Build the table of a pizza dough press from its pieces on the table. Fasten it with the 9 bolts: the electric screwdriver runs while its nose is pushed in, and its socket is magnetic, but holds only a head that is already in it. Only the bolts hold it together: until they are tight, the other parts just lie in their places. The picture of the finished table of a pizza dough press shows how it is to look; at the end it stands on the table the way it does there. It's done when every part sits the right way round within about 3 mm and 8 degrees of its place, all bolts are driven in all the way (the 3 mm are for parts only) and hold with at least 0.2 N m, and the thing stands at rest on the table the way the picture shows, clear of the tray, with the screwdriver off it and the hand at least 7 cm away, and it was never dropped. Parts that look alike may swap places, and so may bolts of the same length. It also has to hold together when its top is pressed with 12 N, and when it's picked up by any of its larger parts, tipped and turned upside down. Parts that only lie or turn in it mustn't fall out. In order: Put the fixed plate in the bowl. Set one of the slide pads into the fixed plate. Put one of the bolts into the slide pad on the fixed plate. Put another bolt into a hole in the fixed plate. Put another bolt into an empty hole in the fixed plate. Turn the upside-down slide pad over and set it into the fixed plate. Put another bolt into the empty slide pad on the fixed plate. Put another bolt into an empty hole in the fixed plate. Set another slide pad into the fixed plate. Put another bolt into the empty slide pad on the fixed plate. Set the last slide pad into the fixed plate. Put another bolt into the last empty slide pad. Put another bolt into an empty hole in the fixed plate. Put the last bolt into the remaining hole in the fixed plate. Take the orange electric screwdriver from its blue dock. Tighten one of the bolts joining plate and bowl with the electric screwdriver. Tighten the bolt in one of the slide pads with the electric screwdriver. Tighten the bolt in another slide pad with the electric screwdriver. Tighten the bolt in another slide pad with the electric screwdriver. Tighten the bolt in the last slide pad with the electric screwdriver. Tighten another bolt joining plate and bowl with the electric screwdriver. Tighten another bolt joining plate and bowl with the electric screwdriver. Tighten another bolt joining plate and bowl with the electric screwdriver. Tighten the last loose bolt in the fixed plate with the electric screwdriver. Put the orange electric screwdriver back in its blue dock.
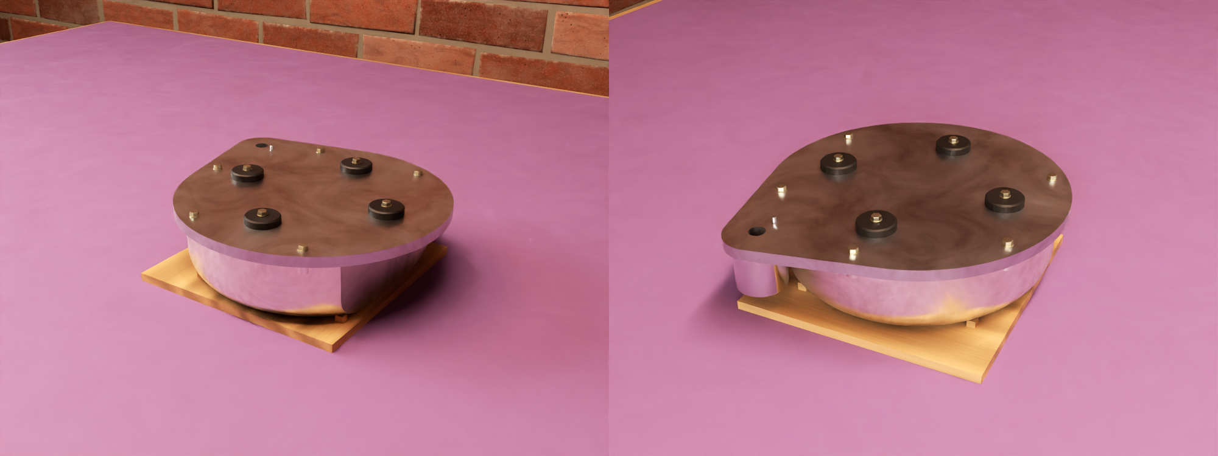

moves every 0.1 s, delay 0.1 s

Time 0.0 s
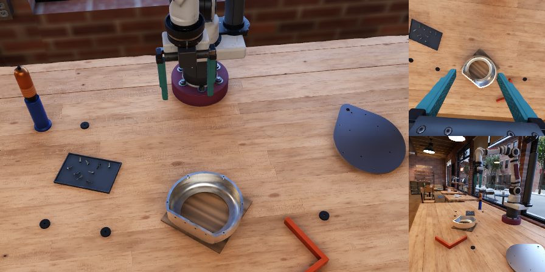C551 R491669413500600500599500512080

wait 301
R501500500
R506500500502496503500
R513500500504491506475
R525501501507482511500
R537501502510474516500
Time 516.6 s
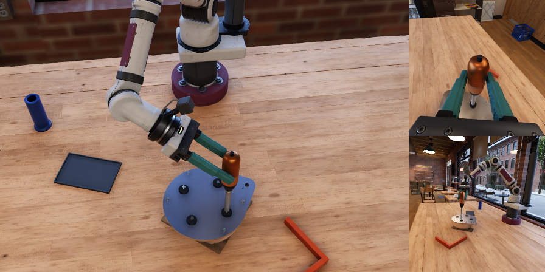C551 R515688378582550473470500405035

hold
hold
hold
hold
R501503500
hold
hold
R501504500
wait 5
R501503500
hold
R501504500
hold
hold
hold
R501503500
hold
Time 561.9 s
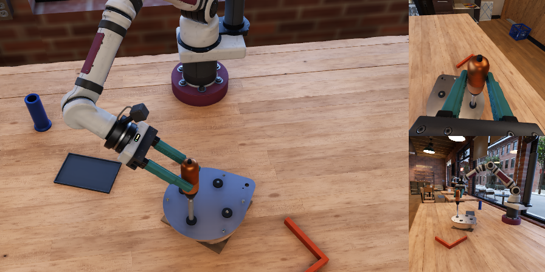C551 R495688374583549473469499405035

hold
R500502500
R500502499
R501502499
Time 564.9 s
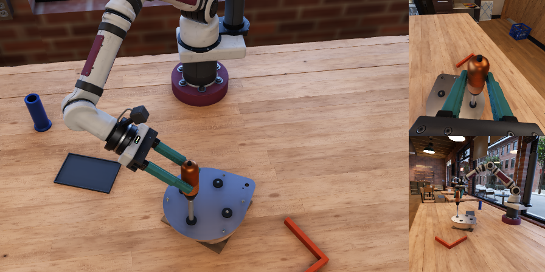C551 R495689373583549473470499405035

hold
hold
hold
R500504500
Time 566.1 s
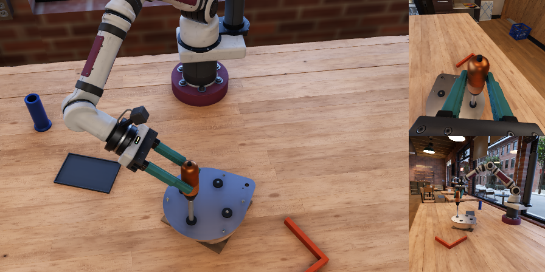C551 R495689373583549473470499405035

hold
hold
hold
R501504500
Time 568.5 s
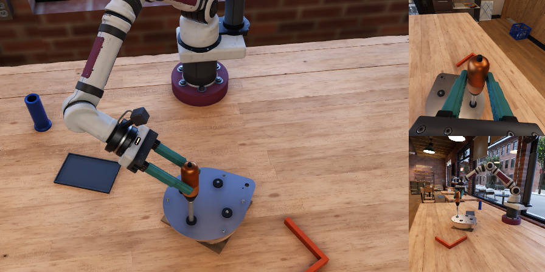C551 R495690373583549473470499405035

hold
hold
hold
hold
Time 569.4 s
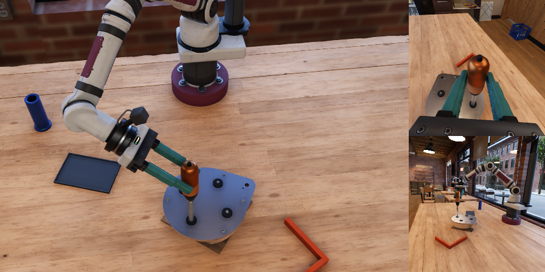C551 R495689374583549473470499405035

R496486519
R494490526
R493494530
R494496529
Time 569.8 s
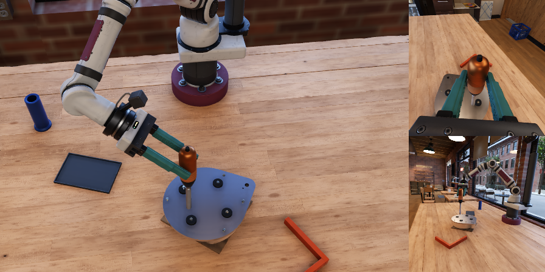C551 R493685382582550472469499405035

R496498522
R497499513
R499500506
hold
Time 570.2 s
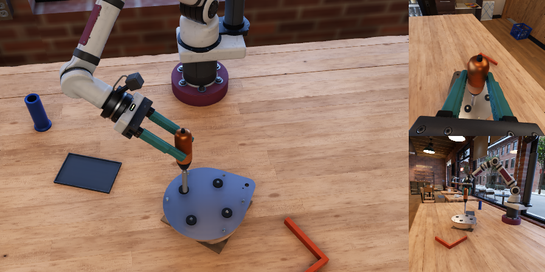C551 R491684390582550473469499405035

R500499500
hold
hold
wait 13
R500501503
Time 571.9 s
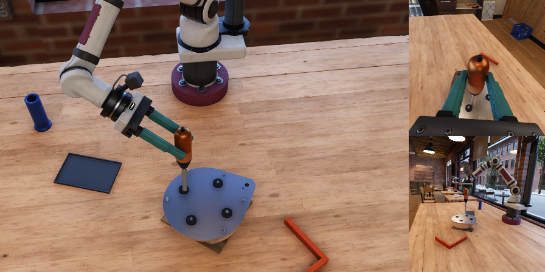C551 R491684390582550473470499405035

R499503508
R498503510
R498502509
R499502506
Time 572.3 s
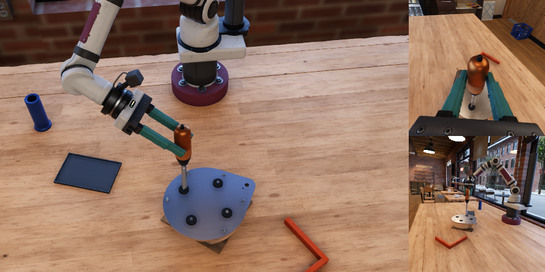C551 R491686394582550473469499405035

R499502503
hold
R500501500
R500502500
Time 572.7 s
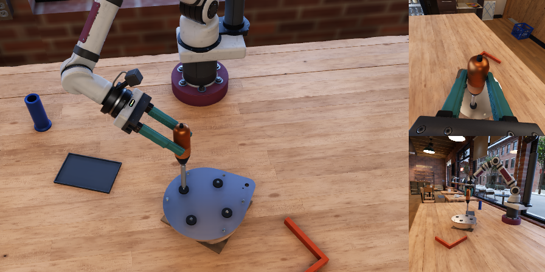C551 R491686394582550473470499405035

hold
R499501500
hold
R500501499
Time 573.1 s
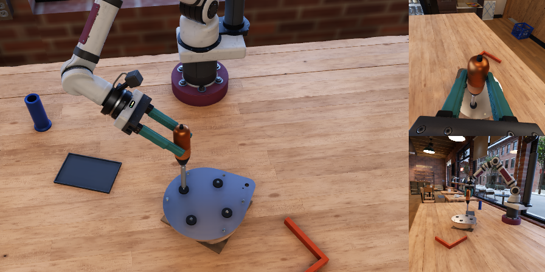C551 R491687394583550473470499405035

R500502498
R500503498
R500504498
hold
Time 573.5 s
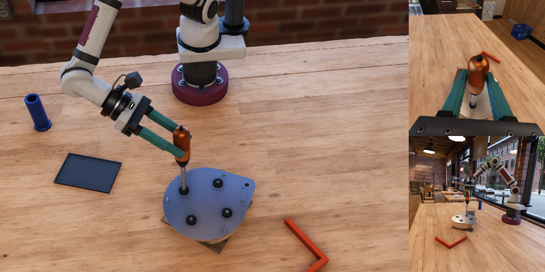C551 R490688393583549473469499405035

R500502500
R499502500
R500502500
hold
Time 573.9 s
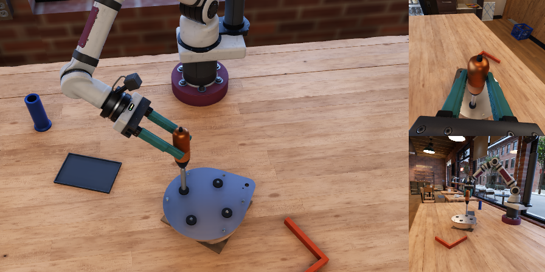C551 R490688393583549473470499405035

R500502501
hold
hold
R500502501
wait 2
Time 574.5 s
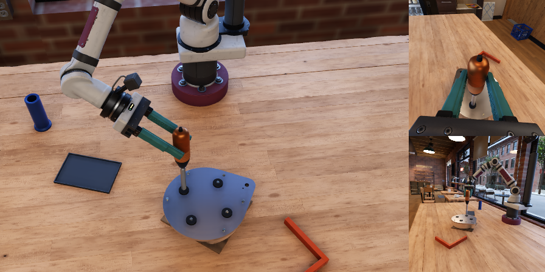C551 R490688393583549473469499405035

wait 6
R500502502
hold
R500502502
R500502502
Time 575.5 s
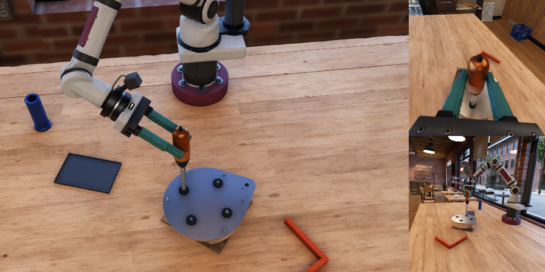C551 R490688393583549472469498405035

hold
hold
R501502501
R501502500
hold
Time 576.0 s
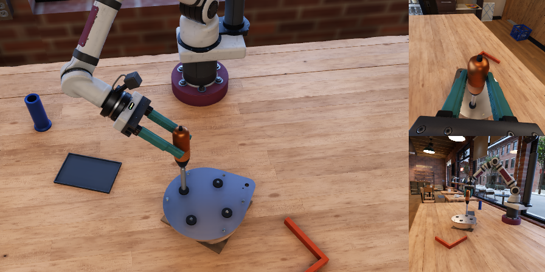C551 R490688394583549472469498405035

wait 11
R500502501
hold
R499502502
hold
hold
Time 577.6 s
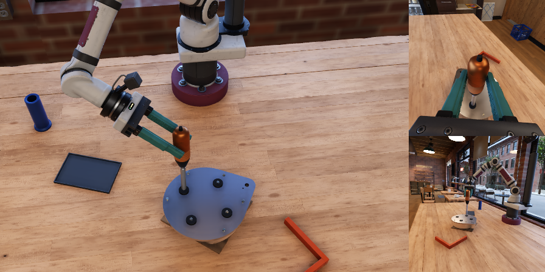C551 R490688394583549472469498405035

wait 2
R500503500
hold
R501502500
hold
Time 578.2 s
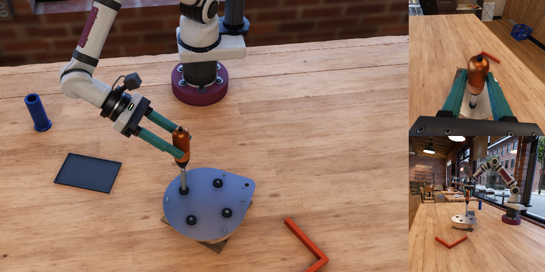C551 R490688393583549473469499405035

hold
hold
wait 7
R500501500
R500499500
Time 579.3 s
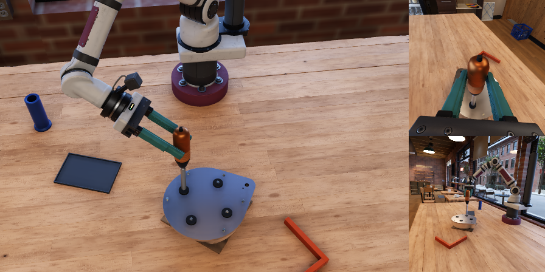C551 R490688393583549473469499405035

R501496501
R502493501
R504492500
R505493500
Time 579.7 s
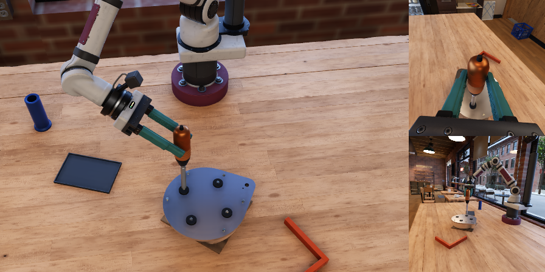C551 R491686393582550473470499405035

R506495501
R506497500
hold
R501499500
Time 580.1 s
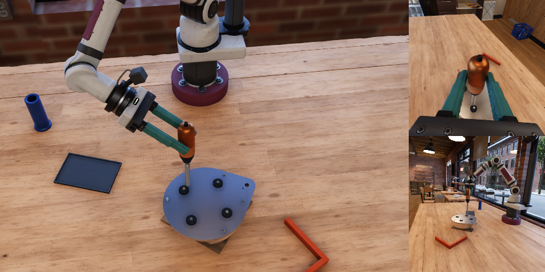C551 R493684393582550473470499405035

hold
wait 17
R499500497
R497500493
R495501489
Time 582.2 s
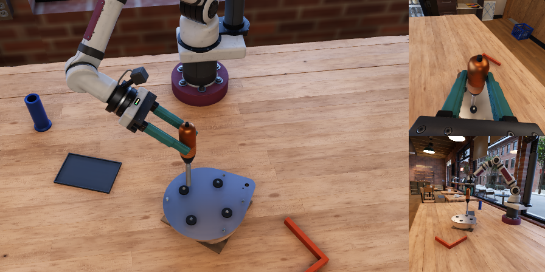C551 R493684393583550473470499405035

R495502487
R497506491
R498509496
R499510499
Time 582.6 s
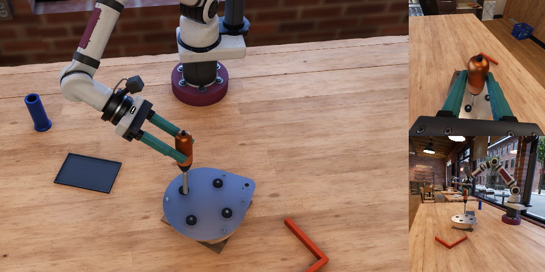C551 R492687388583550474470499405035

R499508500
R500505501
R500503501
R500501501
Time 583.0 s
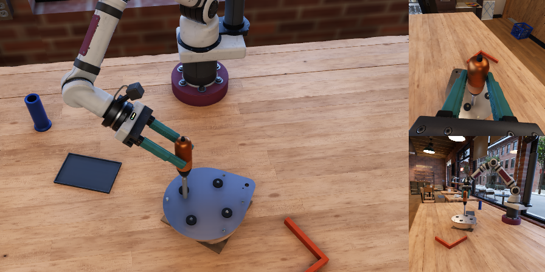C551 R492690389582550473470499405035

R499500502
hold
hold
R500499501
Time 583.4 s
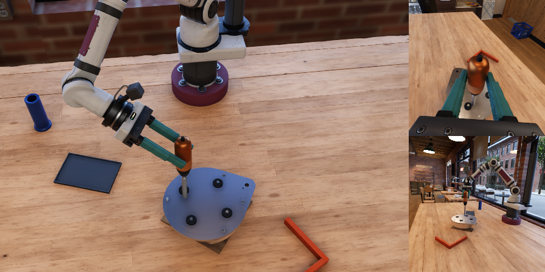C551 R491690389582550473470499405035

hold
hold
hold
hold
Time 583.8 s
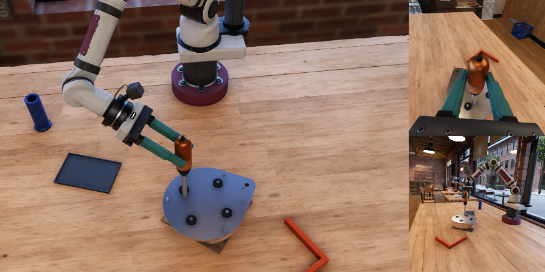C551 R491690389582550473470499405035

hold
hold
hold
hold
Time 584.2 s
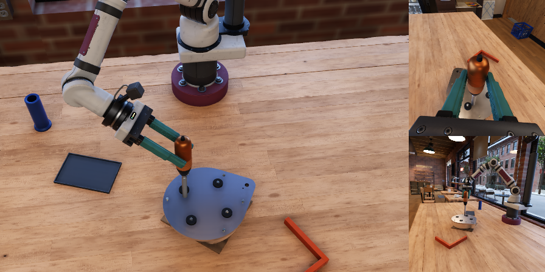C551 R491690389582550473470499405035

hold
R500499500
R500497499
R500493499
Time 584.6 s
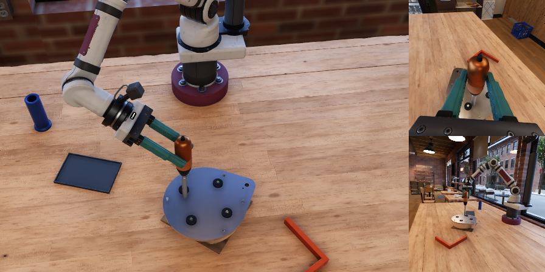C551 R491690389582550473470499405035

R500489501
R499488502
R499490503
R499493503
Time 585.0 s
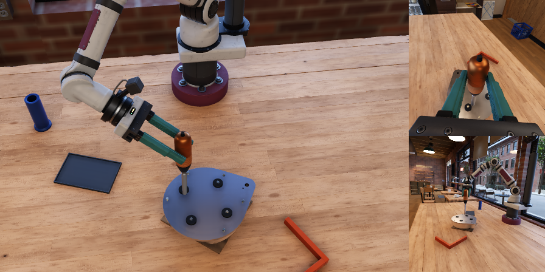C551 R491686390582550473470499405035

R500495503
hold
hold
hold
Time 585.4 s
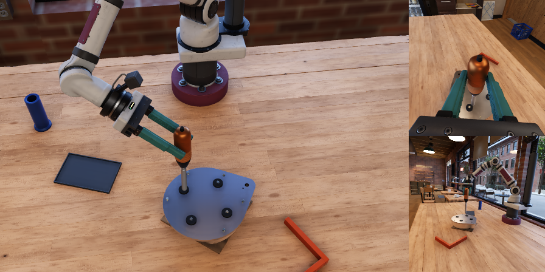C551 R491684391582550473470499405035

hold
hold
hold
hold
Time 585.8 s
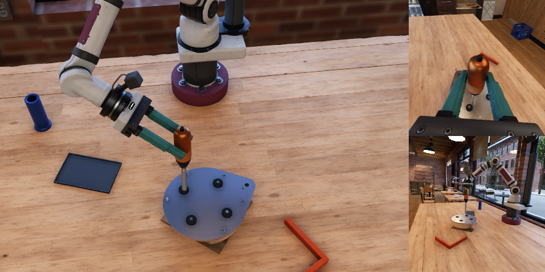C551 R491684391582550473470499405035

hold
hold
hold
hold
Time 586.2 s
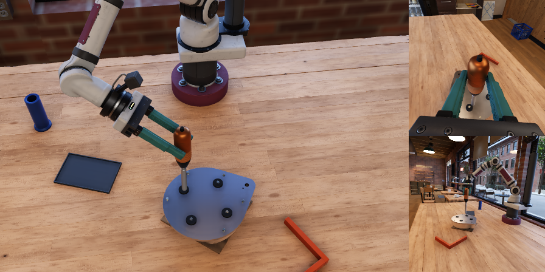C551 R491684391582550473470499405035

hold
hold
hold
hold
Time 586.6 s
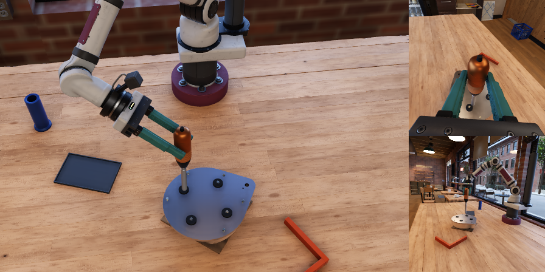C551 R491684391582550473470499405035

hold
hold
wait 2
R499502504
R498504508
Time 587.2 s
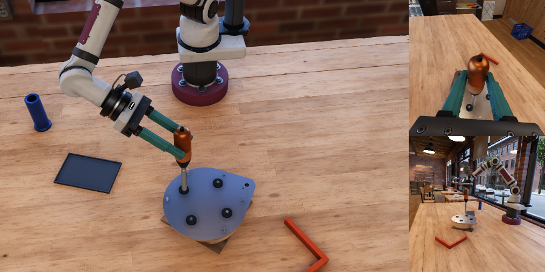C551 R491685391582550473470499405035

R499504509
R499503506
R499502503
R500501501
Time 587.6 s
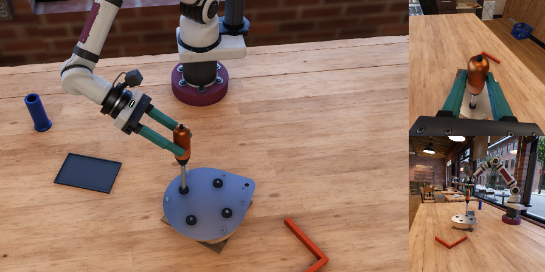C551 R490686394582550473470499405035

R501501501
R500501501
R500501500
R500502499
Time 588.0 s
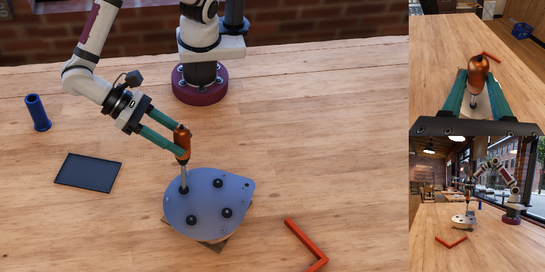C551 R491687394582550473470499405035

hold
R500501500
R500502500
R499502500
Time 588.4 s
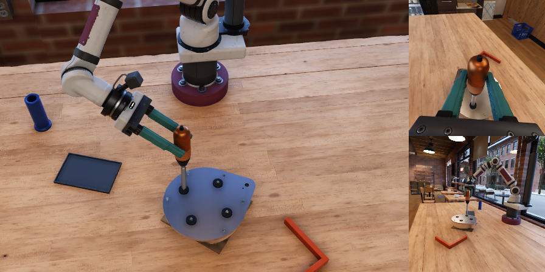C551 R491687394583550473470499405035

R499503500
R499503500
R500503500
hold
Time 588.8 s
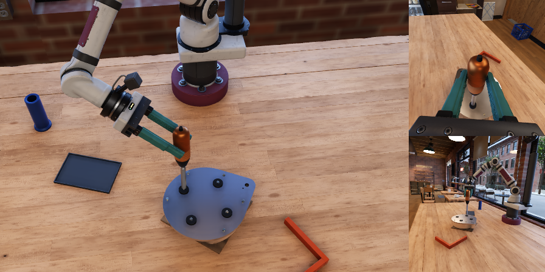C551 R490688394583549473470499405035

hold
R500501500
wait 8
R500502500
R500503500
R500503500
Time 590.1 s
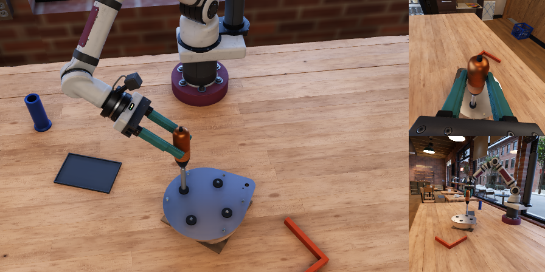C551 R490688394583549473470499405035

R500503500
R500504500
hold
hold
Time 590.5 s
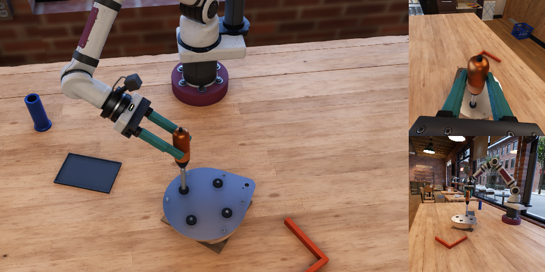C551 R490689394583549473469499405035

hold
hold
R501503500
R501504500
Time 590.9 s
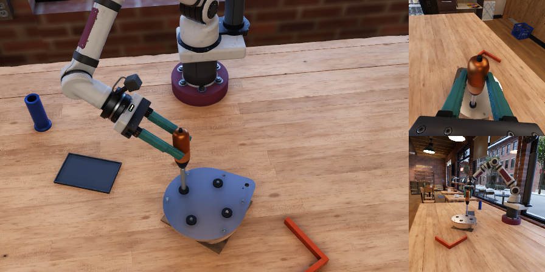C551 R490689394583549473469499405035

hold
R500503500
hold
hold
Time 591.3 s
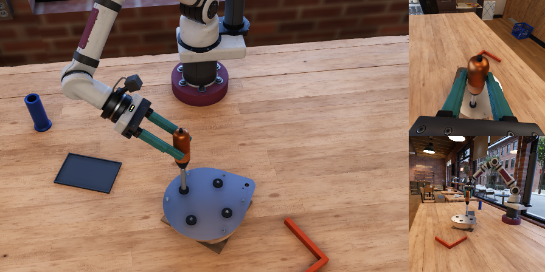C551 R490689394583549473470499405035

hold
R501504500
hold
hold
